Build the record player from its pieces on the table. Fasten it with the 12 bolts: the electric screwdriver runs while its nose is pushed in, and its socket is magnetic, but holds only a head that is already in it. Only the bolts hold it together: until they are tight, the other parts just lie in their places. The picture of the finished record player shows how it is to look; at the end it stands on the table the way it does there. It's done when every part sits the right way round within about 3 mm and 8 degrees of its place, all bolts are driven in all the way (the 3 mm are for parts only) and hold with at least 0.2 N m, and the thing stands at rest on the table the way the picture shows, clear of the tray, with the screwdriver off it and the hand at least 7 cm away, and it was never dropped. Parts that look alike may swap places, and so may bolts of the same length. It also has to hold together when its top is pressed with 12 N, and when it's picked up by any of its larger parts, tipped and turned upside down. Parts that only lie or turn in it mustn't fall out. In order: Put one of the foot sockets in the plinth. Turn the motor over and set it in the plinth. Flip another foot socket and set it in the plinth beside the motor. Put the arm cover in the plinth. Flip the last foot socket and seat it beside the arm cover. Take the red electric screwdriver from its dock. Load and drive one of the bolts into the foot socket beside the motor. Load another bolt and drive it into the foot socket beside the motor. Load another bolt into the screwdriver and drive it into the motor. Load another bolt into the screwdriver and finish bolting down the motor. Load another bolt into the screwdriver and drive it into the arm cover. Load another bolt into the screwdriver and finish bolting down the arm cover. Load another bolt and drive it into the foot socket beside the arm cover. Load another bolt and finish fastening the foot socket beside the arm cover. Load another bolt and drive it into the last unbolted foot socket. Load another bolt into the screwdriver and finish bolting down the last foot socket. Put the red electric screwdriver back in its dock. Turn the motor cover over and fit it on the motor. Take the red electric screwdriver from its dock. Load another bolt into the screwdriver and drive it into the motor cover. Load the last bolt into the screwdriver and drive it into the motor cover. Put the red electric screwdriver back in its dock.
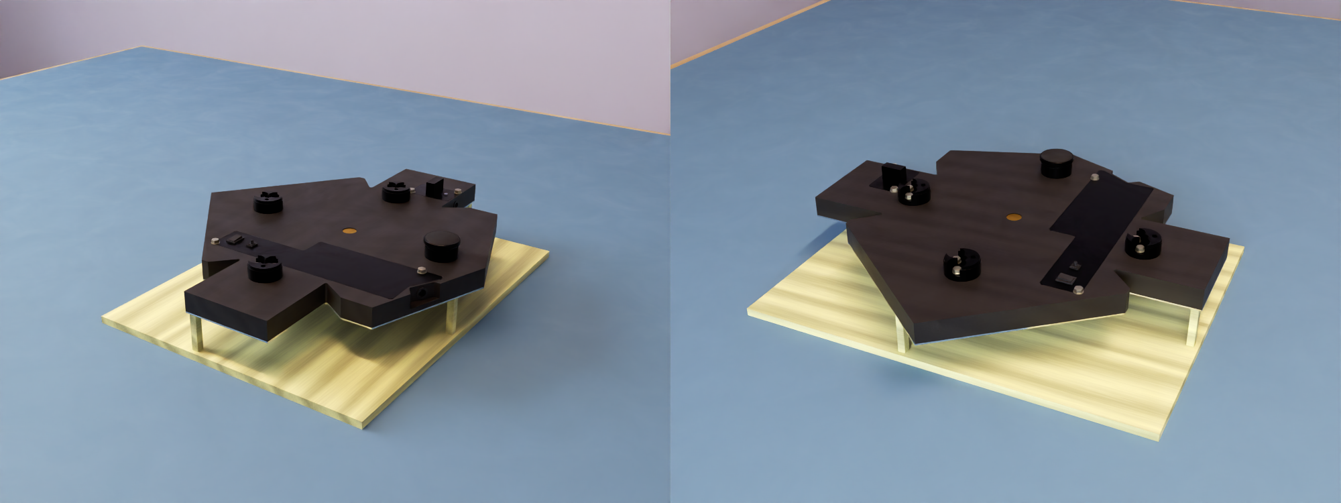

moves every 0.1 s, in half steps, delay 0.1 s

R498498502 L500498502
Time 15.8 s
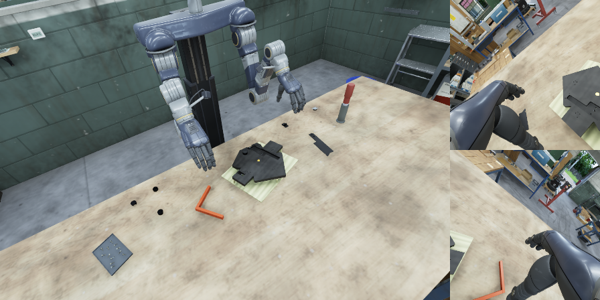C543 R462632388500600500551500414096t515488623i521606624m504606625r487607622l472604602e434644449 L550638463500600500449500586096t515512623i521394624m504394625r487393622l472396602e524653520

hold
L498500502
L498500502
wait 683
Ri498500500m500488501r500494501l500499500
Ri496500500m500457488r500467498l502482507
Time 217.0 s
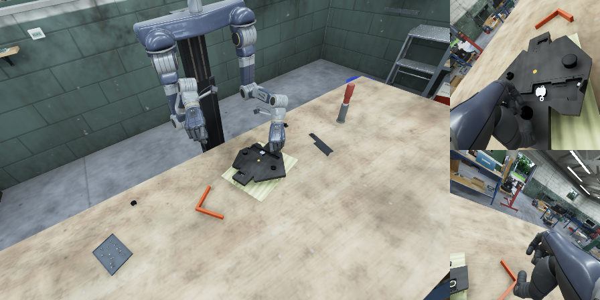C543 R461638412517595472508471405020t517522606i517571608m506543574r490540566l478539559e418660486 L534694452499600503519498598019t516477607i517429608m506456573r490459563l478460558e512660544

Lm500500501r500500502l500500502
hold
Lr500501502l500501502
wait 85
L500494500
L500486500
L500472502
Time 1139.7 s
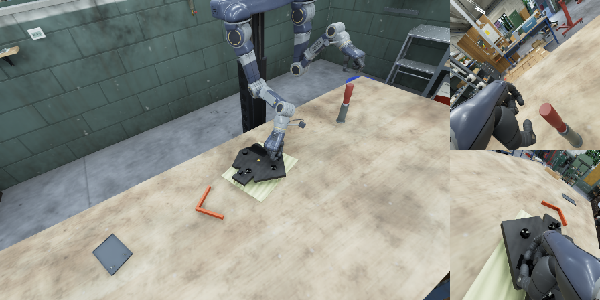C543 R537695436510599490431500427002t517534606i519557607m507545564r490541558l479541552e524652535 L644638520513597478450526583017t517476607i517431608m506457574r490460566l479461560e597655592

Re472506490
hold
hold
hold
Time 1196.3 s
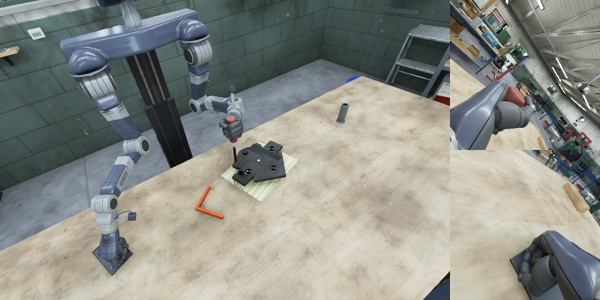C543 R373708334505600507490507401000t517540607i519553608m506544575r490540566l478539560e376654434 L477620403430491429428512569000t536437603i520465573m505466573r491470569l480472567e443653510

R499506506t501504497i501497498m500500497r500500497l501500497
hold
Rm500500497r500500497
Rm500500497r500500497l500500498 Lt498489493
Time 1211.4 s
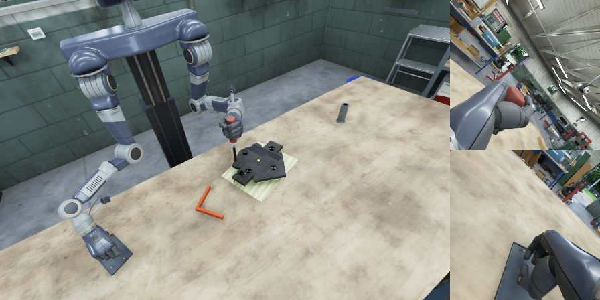C543 R367701337504600501572498430001t518535607i518559608m507543574r490540566l479539559e371652423 L477620403430491429428512569000t536437603i520465573m505466573r491470569l480472567e443653510

R495498482498516498500
R496498470495528497500
R494498460491538495500
R494500460491542495500
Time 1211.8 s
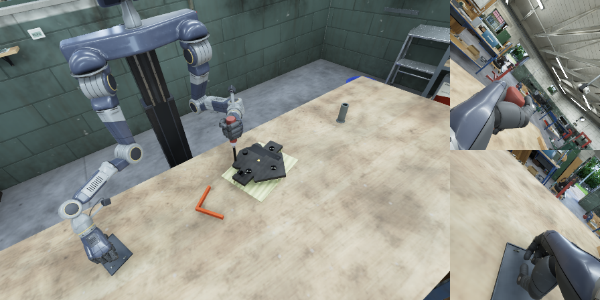C543 R366701331506600498560495420001t518535607i518559608m507543574r490540566l479539559e372652423 L477620403430491429428512569000t536437603i520465573m506466573r491470569l480472567e443653510

R495500466491542495500
R496500476492534497500
R498500488494522499500 Lr498488477
R500500498498512498500 Ll498489482
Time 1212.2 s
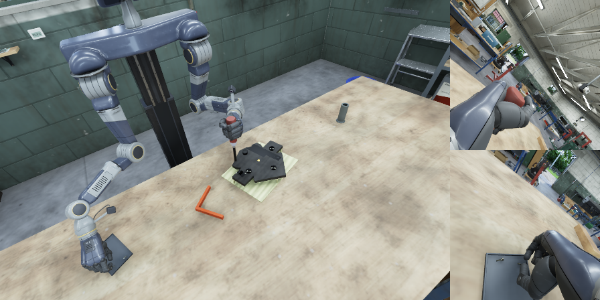C543 R365702324508599490535488407001t518535607i518559608m507543574r490540566l479539559e373653425 L477620403430491429428512569000t536437603i520465573m506466573r491470569l480472567e443653510

hold
hold
Lm499491478
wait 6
Lt498489493
Ll498489481
hold
hold
hold
Lm500491478
hold
R500500500
R498506500 Li501493479
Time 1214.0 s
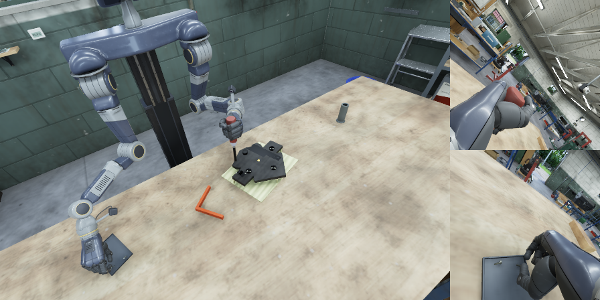C543 R365702324508599490532488406001t518535607i518559608m507543574r490540566l479539559e373653426 L477620403430491429428512569000t536437603i519465573m505466573r491470569l480472567e443653510

R498514500
R498520498
R498520498500502502500
R500514500
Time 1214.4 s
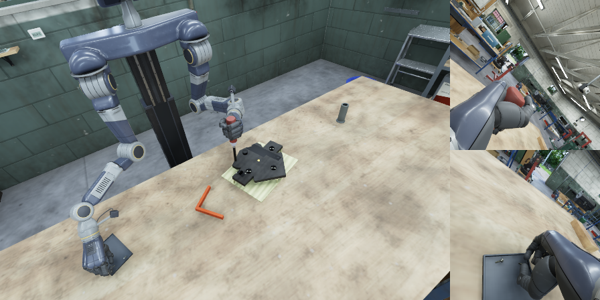C543 R365706323507599490531488406001t518535607i518559608m507543574r490540566l479539559e373653425 L477620403430491429428512569000t536437603i520465573m505466573r491470569l480472567e443653510

R503510504
hold
hold
hold
hold
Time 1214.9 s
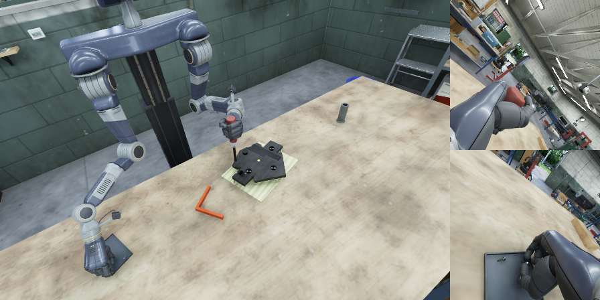C543 R365707323507599490531488406000t518536606i518559608m507543574r490540566l479539559e373653425 L477620403430491429428512569000t536437603i520465573m505466573r491470569l480472567e443653510

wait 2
R498500502
R500502502
R500504500 Lt499490493
hold
R500506502
Rt500499501
R500504502 Lt498490494
Ri500499500
Rt500503501i501495500
hold
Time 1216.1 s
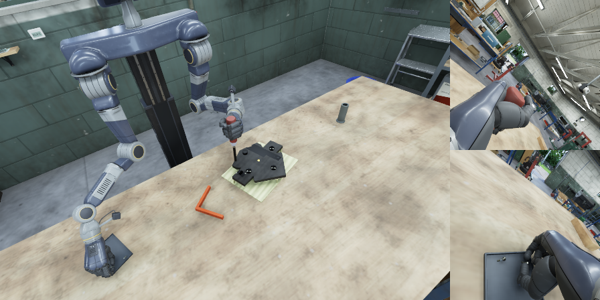C543 R365708323507599490531488406000t518536606i519558608m507543574r490540566l479539559e373653425 L477620403430491429428512569000t537437603i520465573m506466573r491470569l480472567e443653510

Rt500503501i501495500
Rt500502501i500496500 Li500493479
Rt500502501 Lt497490494
Rt500497501i499500500
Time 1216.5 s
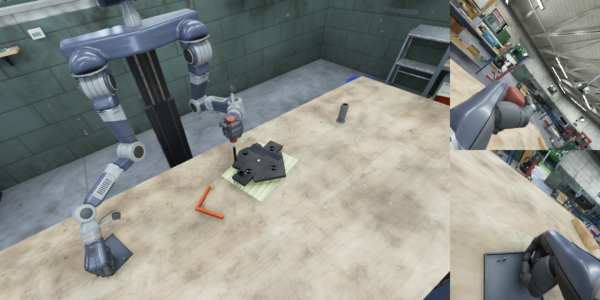C543 R365708323507599490531488406000t517539606i519553608m507543574r490540566l479539559e373653425 L477620403430491429428512569000t536437603i520465573m506466573r491470569l480472567e443653510

R500506502t500500499i500498498m500500499
Rt501502498i501496497m500500497r500500497l500500498
R499504504i501497498l501500497
Rm500500497r500500497
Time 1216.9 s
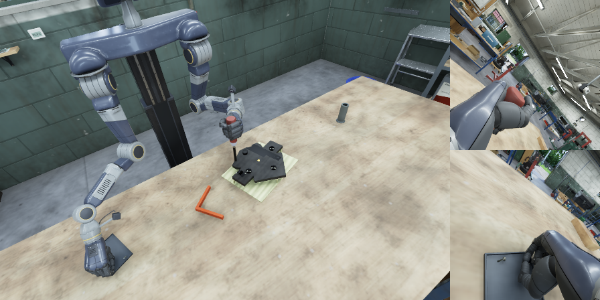C543 R365708323507599490531488406000t518539605i519552607m507544572r490540564l479539558e373653425 L477620403430491429428512569000t536437603i520465573m505466573r491470569l480472567e443653510

Ri501496498m500500497r500500497l501501497
R501506504t500503499m500500497r500500497
Rm500500497l500500498
Rm500500497r500500497l500500498
Rm500500497l500500498
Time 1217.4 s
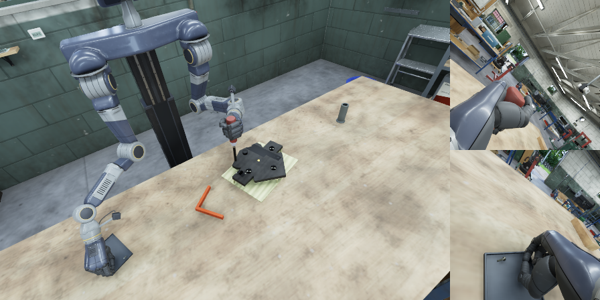C543 R365708323507599489531488406000t518539605i520552607m507544567r490540559l479540554e373653425 L477620403430491429428512569000t536437603i520465573m505466573r491470569l480472567e443653510

Rm500500497r500501497l500501498
Rm500500497l500501498e484502504
hold
R498504502m500501498r500501499l500501499
R500498502l500501499
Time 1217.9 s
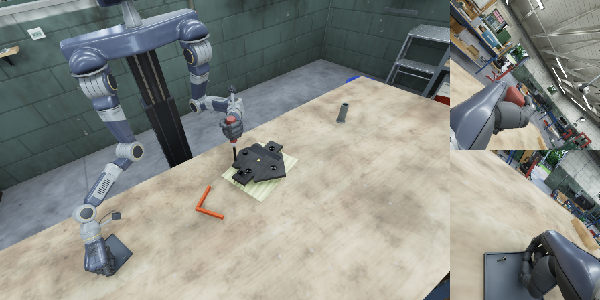C543 R365708323507599490531488406000t518539605i520552607m507544564r490541557l479541552e371653425 L477620403430491429428512569000t536437603i520465573m505466573r491470569l480472567e443653510

R501494504r499501499
R501488504r499501499
R501484504
Rt501504498r500501499
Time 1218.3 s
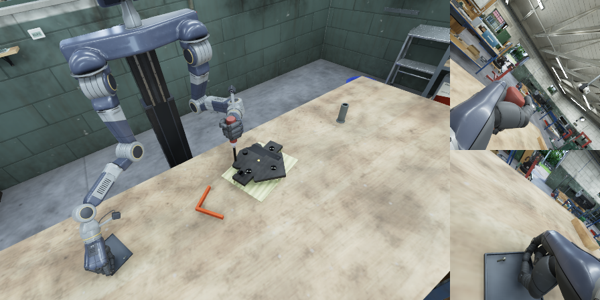C543 R365706323507599490531488406000t518539605i520552607m507545563r490542556l478542551e371653426 L477620402430491429428512569000t536437603i520465573m505466573r491470569l480472567e443653510

hold
hold
hold
hold
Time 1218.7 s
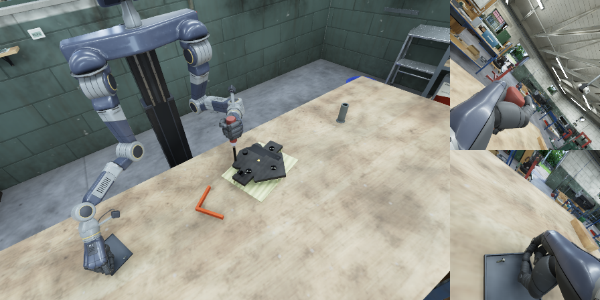C543 R365706323507599490531488406000t518539605i520552607m507545563r490543556l478542551e371653426 L477620403430491429428512569000t536437603i520465573m505466573r491470569l480472567e443653510

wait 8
Lm499491477
hold
Lt498490494
Li501493479
hold
hold
hold
hold
hold
Lm500491478r499488477
Ri500497498
hold
hold
hold
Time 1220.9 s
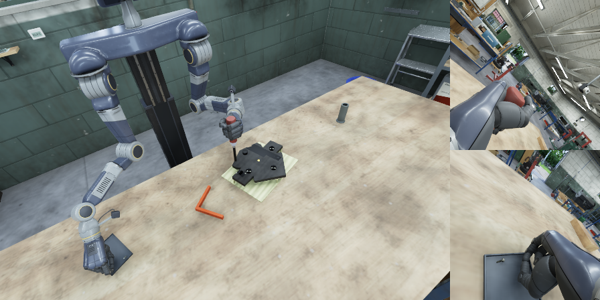C543 R365706323507599490531488406000t518539605i519552607m507545563r490543556l478542551e371653426 L477620403430491429428512569000t536437603i520465573m505466573r491470569l480472567e443653510

hold
R498496502500496500500
R498494502500488500500 Ll499489480
R497494505502478502500
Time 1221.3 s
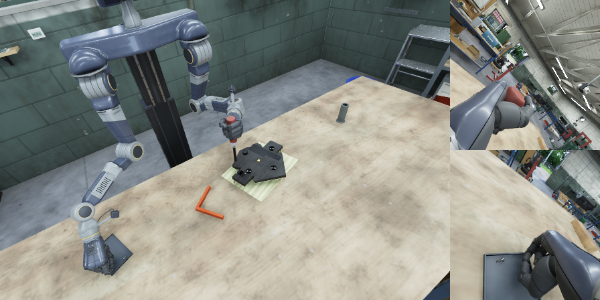C543 R365705323507599490535488407000t518539605i519552607m507545563r490543556l478542551e371653425 L477620403430491429428512569000t536437603i520465573m505466573r491470569l480472567e443653510

R493494509507468503500
R488492514509460505500
R484494516509456505500 Ll498489481
R486498516507462503500
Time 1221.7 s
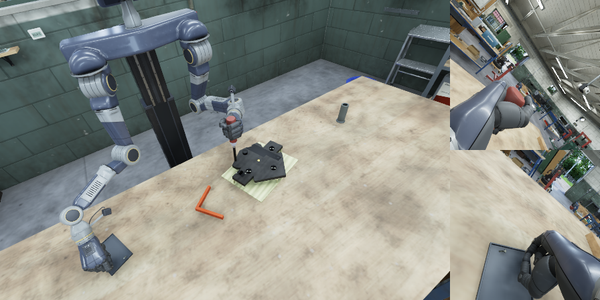C543 R363704326506600498560495420000t518539605i519552607m507545563r490543556l478542551e369651417 L477620403430491429428512569000t536437603i520465573m505466573r491470569l481472567e443653510

R488504514504472501500
R491510509504482501500
R497512505502492502500
R500508502
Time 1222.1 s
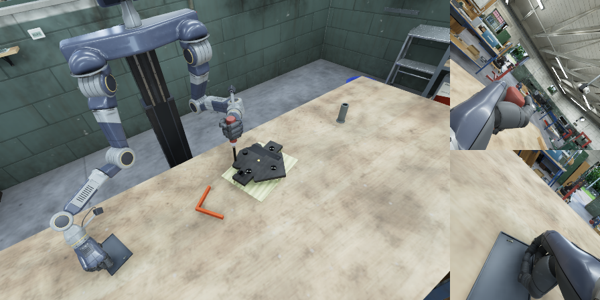C543 R361707328505600501572498430000t518539605i519552607m507545563r490543556l478542551e367649413 L477620403430491429428512569000t536437603i520465573m505466573r491470569l480472567e443653510

Lr498488477
R500500502 Lt499489493
R500500502
Li500493479
hold
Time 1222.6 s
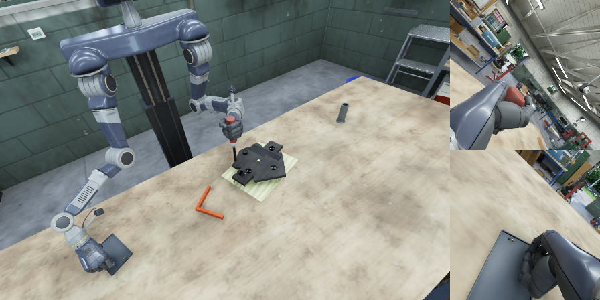C543 R361707328504600501571498430000t518539605i519552607m507545563r490543556l478542551e367649413 L477620403430491429428512569000t536437603i519465573m505466573r491470569l480472567e443653510

hold
hold
Lt498490494
hold
hold
Lt497489493
hold
hold
Ll498489481
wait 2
Ri500497499
Rt500502499i500498499
Rt500501500i500499500
Rt500499500i500501500
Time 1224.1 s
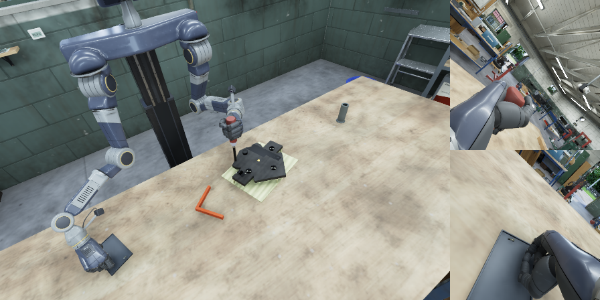C543 R361707328504600501571498430000t518539605i519552608m507545563r490543556l478542551e367649413 L477620403430491429428512569000t536437603i519465573m505466573r491470569l480472567e443653510

Rt500497500i500503500
Rt500496500i500504500
Rt500497500i499505500m500499503r500499502l500499502
Ri499504500m500499507r500499504l500499503
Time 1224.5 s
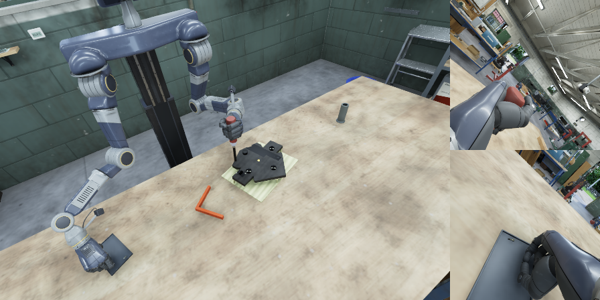C543 R361707328504600501571498430000t518536605i519555608m507545563r490543556l478542551e367649413 L477620403430491429428512569000t536437603i519465573m505466573r491470569l480472567e443653510

Rt500500501m500498507r500497505l501497504
Rm500500506r500499506l501499505
Rt500500501m500500505
Rm499501503r500500504l500500503
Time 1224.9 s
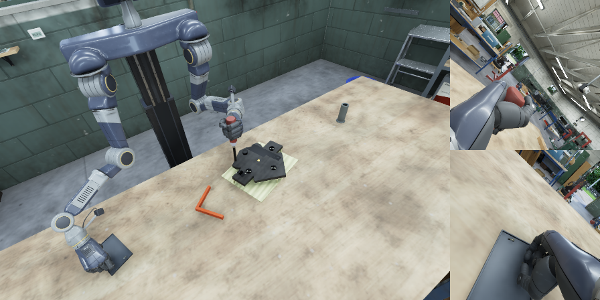C543 R361707328504600501571498430000t518536606i518559608m507543571r490540562l479539556e367649413 L477620403430491429428512569000t536437603i519465573m505466573r491470569l480472567e443653510

Rm499500502 Li501493479
Rm500500501r500500502l500500502
Rm500500501
Rr500500501
R500494502
R500490502
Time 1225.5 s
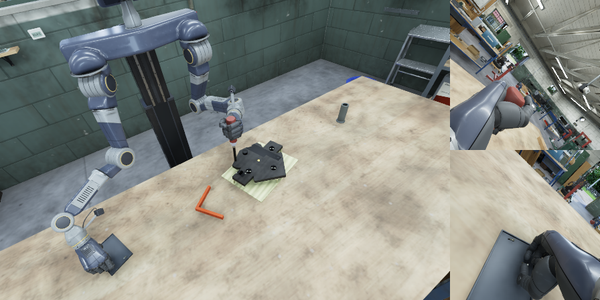C543 R361707328504600501571498430001t518535607i518559608m506543574r490540566l479539559e367649413 L477620403430491429428512569000t536437603i520465573m505466573r491470569l480472567e443653510

R500484502
R501476504
R501476504
R498480502
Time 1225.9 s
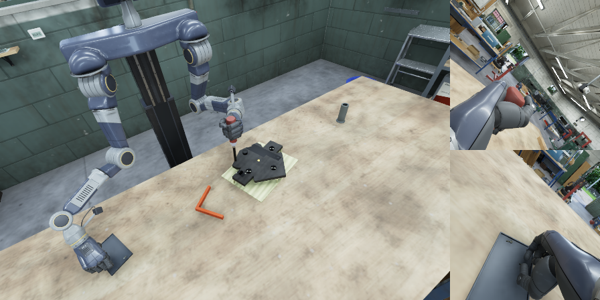C543 R361703328504600501571498430001t518535607i518559608m506543574r490540566l479539559e367649414 L477620403430491429428512569000t536437603i520465573m505466573r491470569l480472567e443653510

hold
hold
R500498502
hold
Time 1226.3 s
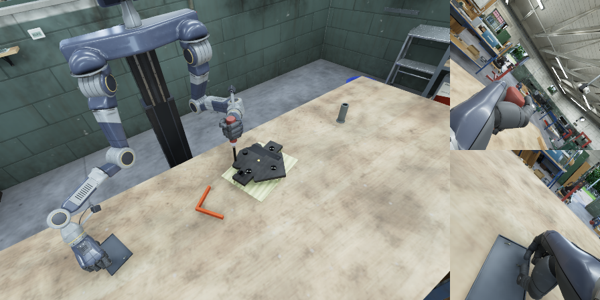C543 R361702328504600501571498430001t518535607i518559608m506543574r490540566l479539559e367649413 L477620403430491429428512569000t536437603i519465573m505466573r491470569l480472567e443653510

hold
hold
hold
Ll498489482
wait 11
Ll498489481
hold
hold
hold
hold
hold
hold
hold
Li500493479
hold
hold
hold
hold
hold
hold
hold
hold
hold
Rt500497500i500502500
R500498502500506500500
R499498504500514498500t500498500i500502500
R499498504497526496500 Lt498490493
R501496504497540494500
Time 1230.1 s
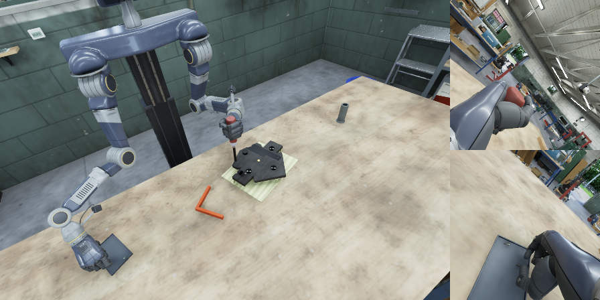C543 R361702328505600501566497425004t518533606i518561608m506543574r490540566l479539559e368651417 L477620402430491429428512569000t536437603i519465573m505466573r491470569l480472567e443653510

R501498504497552494500
R499498504495560493500 Li501493479
R499498506495564493500
R499500506497564492500
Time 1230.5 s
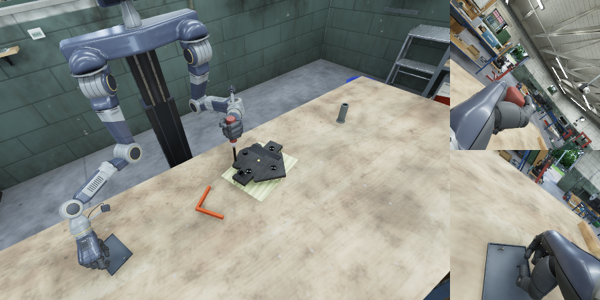C543 R361702328510599495530492405004t518533606i518561608m506543574r490540566l479539559e370654429 L477620403430491429428512569000t536436602i520465573m505466573r491470569l480472567e443653510

R501500504497564492500
R501500504495564493500
R503500504495564493500 Lm499491477
R501500504497564490500
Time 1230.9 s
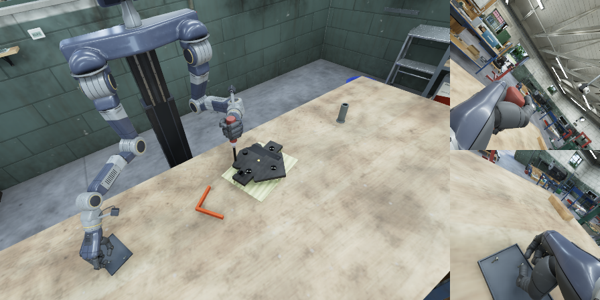C543 R361702329511599487482489402004t518533606i518561608m506543574r490540566l479539559e370655439 L477620403430491429428512569000t536436602i520465573m505466573r491470569l480472567e443653510

R500498502497566490500
R500498502497566492500
R500498502495566493500
R500500502495566493500
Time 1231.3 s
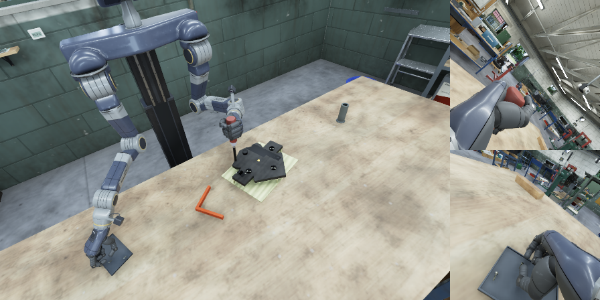C543 R361702329509597480437490423004t518533606i518561608m506543574r490540566l479539559e371655439 L477620403430491429428512569000t536436602i520465573m505466573r491470569l480472567e443653510

R500498502495566493500
R501498504497566492500
R501500504497564492500 Lt498490494
R500500502497564492500
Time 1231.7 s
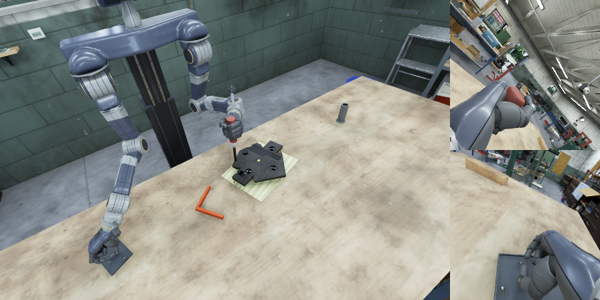C543 R361702329503596473407492463004t518533606i518561608m506543574r490540566l479539559e377653431 L477620403430491429428512569000t536436602i520465573m505466573r491470569l480472567e443653510

R500500502497560492500
R501500504497550492500
R501500504499538494500
R500498502500524498500 Lm500491478
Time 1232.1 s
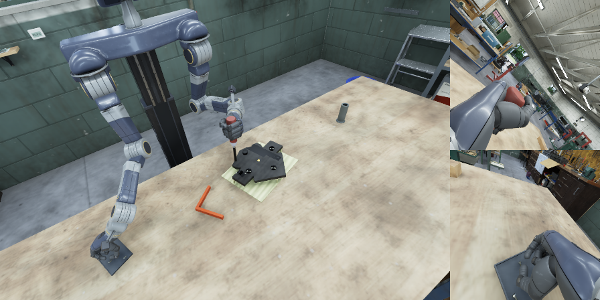C543 R361702329496596471400497504004t518533606i518561608m506543574r490540566l479539559e384650421 L477620403430491429428512569000t536436603i520465573m505466573r491470569l480472567e443653510

R500498502500512500500
hold
hold
hold
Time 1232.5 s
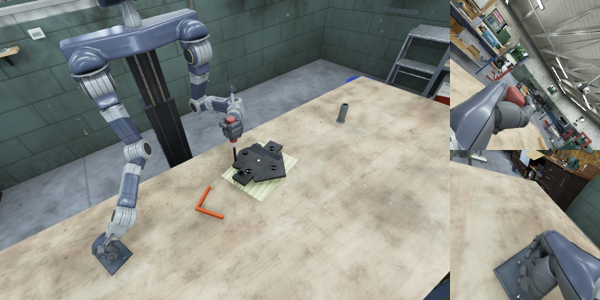C543 R361702329494596472401497512004t518533606i518561608m506543574r490540566l479539559e385649419 L477620403430491429428512569000t536436603i519465573m505466573r491470569l480472567e443653510

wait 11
Li500493479
hold
hold
R498502500
R498508500
R498514500498502498500
R496518499
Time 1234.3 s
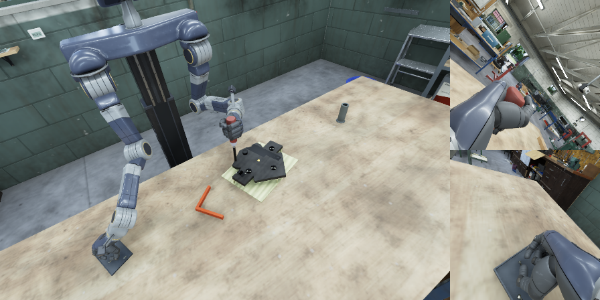C543 R361704329494596471401498512004t518533606i518561608m506543574r490540566l479539559e385649419 L477620403430491429428512569000t536436603i519465573m505466573r491470569l480472567e443653510

R496518499
R498514500
R500508502
R498504502
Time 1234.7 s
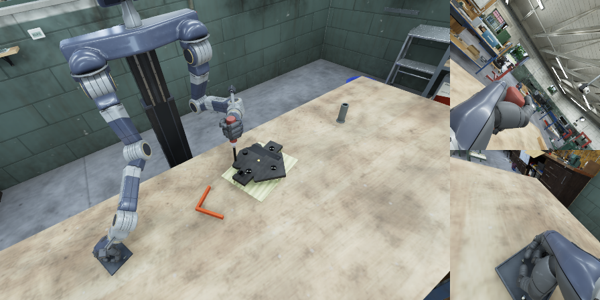C543 R360708329495596471401498513004t518533606i518561608m506543574r490540566l479539559e384649418 L477620403430491429428512569000t536436603i519465573m505466573r491470569l480472567e443653510

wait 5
Rt499499500
Li501493479
R500502500
R500504500
hold
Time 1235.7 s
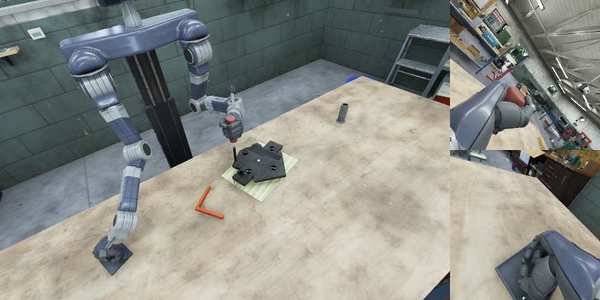C543 R360708328495595471401498513004t517533605i518561608m506543574r490540566l479539559e384649418 L477620403430491429428512569000t536436603i520465573m505466573r491470569l480472567e443653510

R498504500
R498506500t500499502
Rt500504501i500495500
hold
R498504500
Rt500502501i501495500
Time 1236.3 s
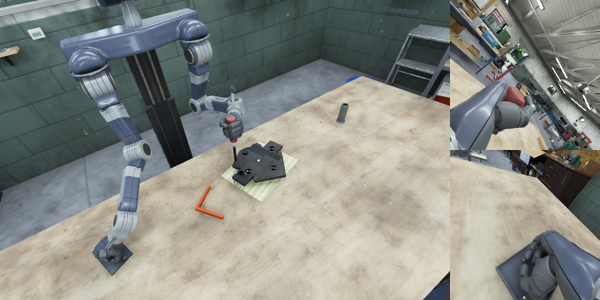C543 R361708328495595471401498512000t518536605i518557608m506543574r490540566l479539559e384649418 L478620403430491429428512569000t536436603i520465573m505466573r491470569l480472567e443653510

Lr499488477
Rt500496501i501496500
Rt500499500i500499499
Rt500502499i500498498m500500498r500500498l500500499
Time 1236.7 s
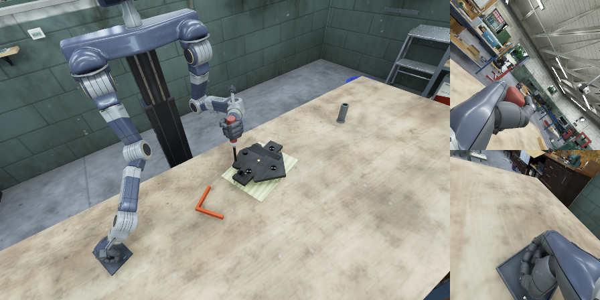C543 R360708328495595471401498512000t518537605i520553607m506543574r490540566l479539559e384649418 L477620403430491429428512569000t536436603i520465573m505466573r491470569l480472567e443653510

Rt500504499i500497498m500500497r500500497l501500497
R498502502m500500497
Rm500500497r500500497
Rt500503499i500497499m500500497r500500497l500500498
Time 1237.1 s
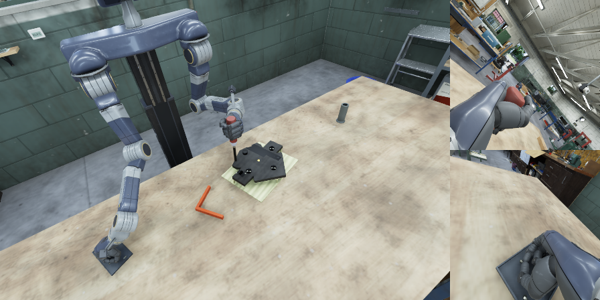C543 R360708328495596471401498512000t518538605i519552606m506543571r490540563l479539557e384649418 L477620403430491429428512569000t536436603i520465573m505466573r491470569l480472567e443653510

Rm500500497l500500498e490504498
Rm500500497r500500497l500500498
R498500502m500500497l500501498
R498494502t500504499m500500497r500501497l500501498
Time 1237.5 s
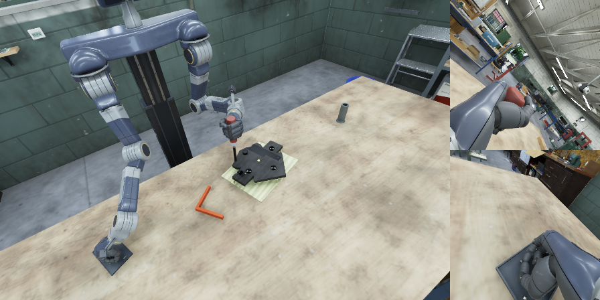C543 R360708328495595471401498512000t518538605i519551607m506543567r490540560l479540554e383649418 L477620403430491429428512569000t536436603i520465573m505466573r491470569l480472567e443653510

R498490502i501496498m500500497l500501498
R500486502r500501498l500501498
R501486504m500501498r500501498
Lr498488477
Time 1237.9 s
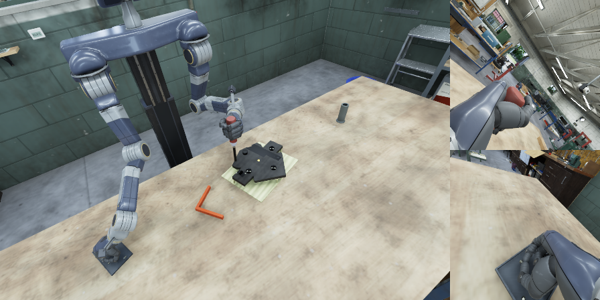C543 R360706328495596471401498513000t518538605i520551607m506544564r490541557l479541552e383649418 L477620403430491429428512569000t536436603i520465573m505466573r491470569l480472567e443653510

Rt500504498r499501499l500501499
Rm500501499r499502499
hold
hold
Li500493479
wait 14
Rt501504498 Ll498489480
Lm499491478
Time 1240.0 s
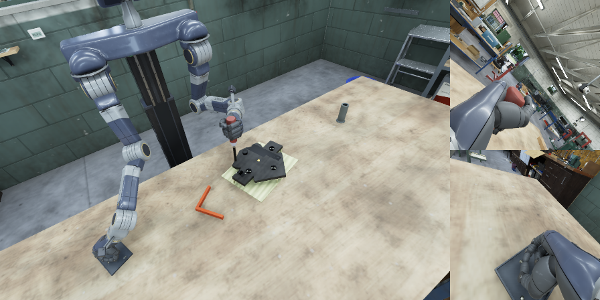C543 R360706329495596471401498513000t518538605i520551607m506545562r490543556l478542551e383649418 L477620403430491429428512569000t536436603i519465573m505466573r491470569l480472567e443653510

hold
Li501493479
hold
hold
hold
hold
Ll498489481
hold
hold
hold
Lm500491478
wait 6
R500490502 L497498496502500502500
